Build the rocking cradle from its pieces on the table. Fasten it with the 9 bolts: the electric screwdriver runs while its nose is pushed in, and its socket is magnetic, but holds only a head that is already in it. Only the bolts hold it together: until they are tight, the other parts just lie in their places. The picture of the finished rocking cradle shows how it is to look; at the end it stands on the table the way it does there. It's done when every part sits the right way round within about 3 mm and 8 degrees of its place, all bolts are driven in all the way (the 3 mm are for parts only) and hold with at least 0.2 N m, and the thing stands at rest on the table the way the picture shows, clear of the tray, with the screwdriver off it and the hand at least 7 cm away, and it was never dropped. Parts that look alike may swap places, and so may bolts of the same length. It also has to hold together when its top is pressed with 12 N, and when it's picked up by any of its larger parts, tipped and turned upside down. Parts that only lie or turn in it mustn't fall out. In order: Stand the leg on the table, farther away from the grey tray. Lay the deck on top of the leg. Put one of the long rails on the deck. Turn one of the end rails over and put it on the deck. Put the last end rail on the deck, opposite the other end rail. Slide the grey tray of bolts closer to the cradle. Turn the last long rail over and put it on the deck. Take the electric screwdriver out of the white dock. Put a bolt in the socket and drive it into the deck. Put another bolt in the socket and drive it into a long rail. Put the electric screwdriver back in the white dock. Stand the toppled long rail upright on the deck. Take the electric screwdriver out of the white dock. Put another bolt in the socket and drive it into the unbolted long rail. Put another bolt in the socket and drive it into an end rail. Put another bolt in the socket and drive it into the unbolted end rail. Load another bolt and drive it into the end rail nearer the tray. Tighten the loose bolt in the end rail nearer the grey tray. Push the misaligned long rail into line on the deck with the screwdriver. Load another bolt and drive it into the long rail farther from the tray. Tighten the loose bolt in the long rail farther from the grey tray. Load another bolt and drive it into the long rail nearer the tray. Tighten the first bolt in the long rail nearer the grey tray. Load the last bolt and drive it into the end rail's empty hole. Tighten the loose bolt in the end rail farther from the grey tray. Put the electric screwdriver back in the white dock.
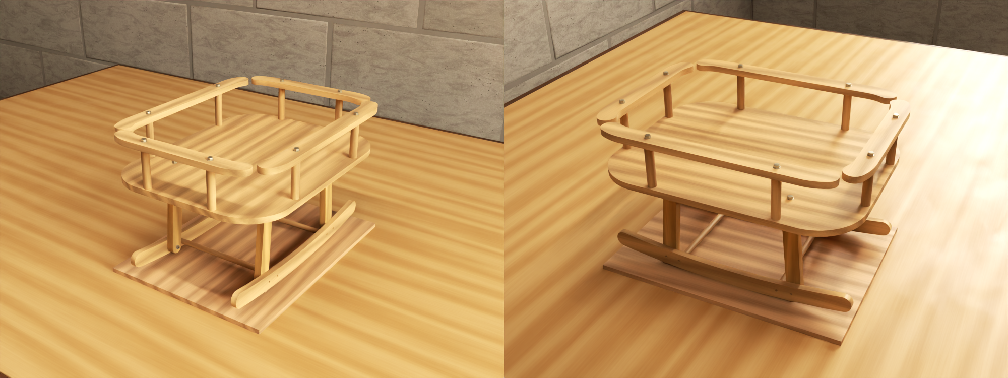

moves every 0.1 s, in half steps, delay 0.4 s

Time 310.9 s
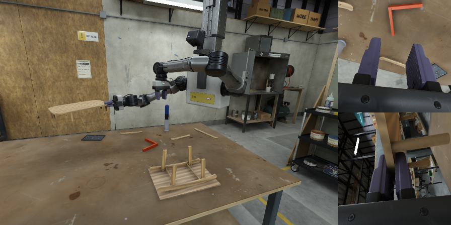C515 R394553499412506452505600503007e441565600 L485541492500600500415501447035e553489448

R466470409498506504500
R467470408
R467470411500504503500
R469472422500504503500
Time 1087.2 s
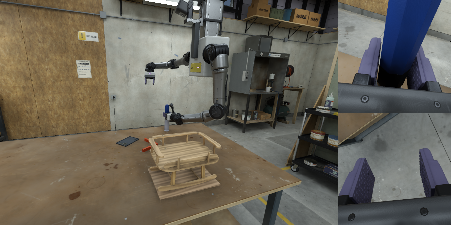C515 R450531641498591458400499503060e511480715 L492590589443500582582501557035e582562509

hold
L505500490
L515498475
L529496454
L542496437
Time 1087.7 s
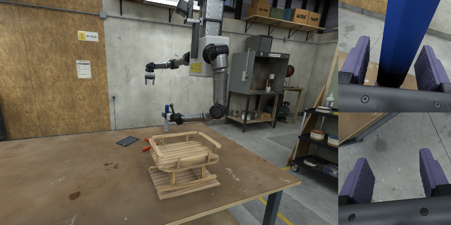C515 R450531640498591458400500503060e511480715 L492590589443500582582501557060e582562509

L545480437e545484437
L540454449
L524428467
L511410482
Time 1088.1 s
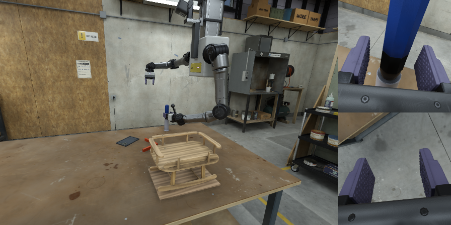C515 R450531641498591458400500503060e511480715 L496590582443501582582500557060e586561505

L500402494
L497400500
L499414501
L500438497
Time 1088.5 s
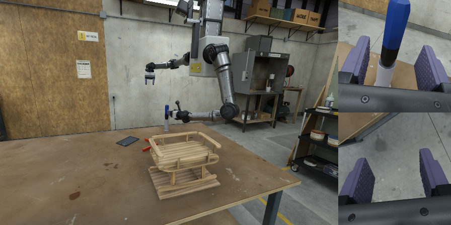C515 R451531640498591458400500503060e511480715 L503581573443501582582500557060e593557490

L500464497
L500484500
hold
hold
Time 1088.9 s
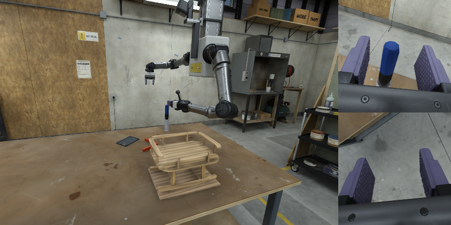C515 R450531640498591458400499503060e511480715 L503561572443501582582501557060e581552472

hold
hold
B499503501
B498511503
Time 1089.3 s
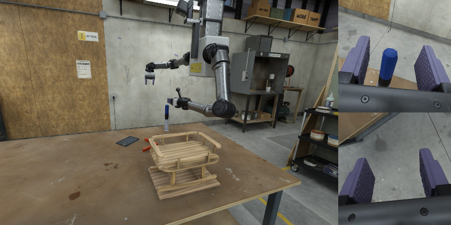C515 R450531640498591458400500503060e511480715 L503556572443501582582500557060e575549466

B498522505
B497533508
B495542510
B495550512
B495557514
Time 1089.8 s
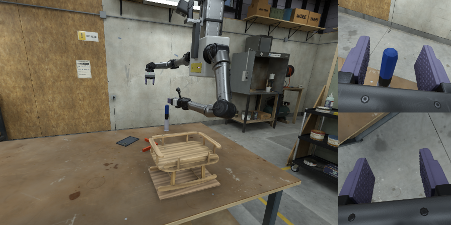C515 R451530640498591458400499503060e511480713 L503556571443500582582500557060e577549465

B495562515
B496566516
B496568516
B497568516
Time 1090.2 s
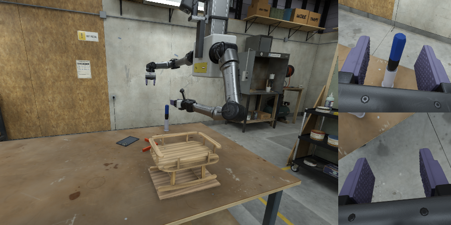C515 R455531619500591458400500500060e513480695 L510556552440500580580500560060e585549449

B498566516
B498563516
B500559514
B501553513
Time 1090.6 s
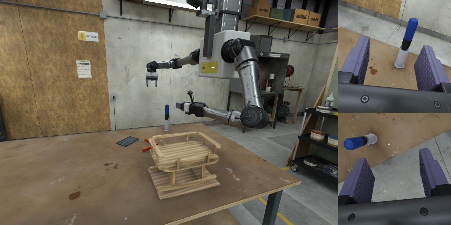C515 R461531591501591458400500496060e516480665 L518556526437500578578501563060e600549423

B500545511
B500536509
B501526506
B501516504
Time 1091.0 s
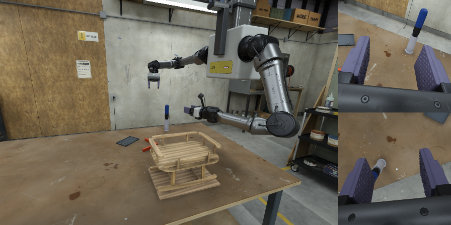C515 R468531558503591458400500491060e519480636 L529556496433500574574501567060e614549398

hold
hold
hold
hold
